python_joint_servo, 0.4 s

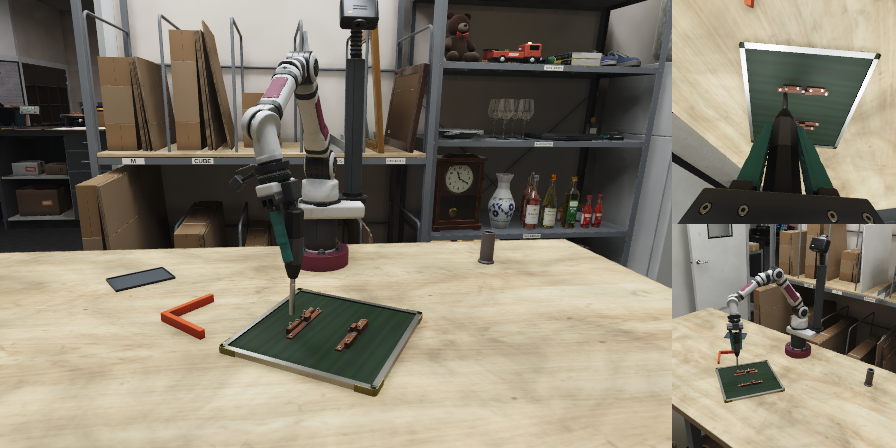R joints 20 30 91 1 65 -106, 443 -95 939, 15 23 -96, -84 54 -1, 33. Camera 1264 -126 1212, -96 13 -25, 13 99 2
arm.servo_j([0.354, 0.530, 1.592, 0.014, 1.143, -1.843])
arm.gripper.move(0.033)

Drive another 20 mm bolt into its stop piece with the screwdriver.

arm.servo_j([0.379, 0.530, 1.595, 0.039, 1.155, -1.885])
arm.gripper.move(0.001)
